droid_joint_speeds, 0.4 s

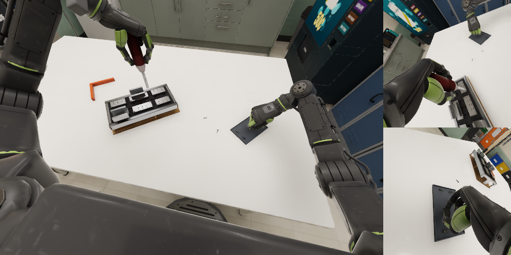R joints 48 24 -30 63 78 -102 -89, 507 -187 15, -1 4 -100, -33 94 4, 0, tips 18 41 105, 19 53 107, 7 45 63, -10 43 56, -22 42 51. L joints 72 53 -35 100 90 -96 -10, 478 259 305, 0 2 -100, -64 77 2, 26, tips 15 -22 124, 23 -63 125, 6 -64 125, -10 -43 56, -22 -42 51. Torso joints 361. Base. Head 12 56. Camera 93 16 558, 55 12 -83, 21 -98 0

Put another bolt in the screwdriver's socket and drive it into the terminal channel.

[-0.02, -0.02, 0.13, -0.01, 0.14, -0.02, 0.21, 1.00, 0.000, 0.000, 0.000, 0.000, 0.000, 0.000, 0.000, 0.000, 0.000, 0.000, 0.000, 0.000, 0.000, 0.000, 0.000, 0.07, -0.08, -0.01, 0.02, 0.00, -0.02, 0.13, 0.88, 0.000, 0.000, 0.000, 0.000, 0.000, 0.000, 0.000, 0.000, 0.000, 0.000, 0.000, 0.000, 0.000, 0.000, 0.000, 0.000, 0.000, 0.000, 0.000, 0.00, 0.00]
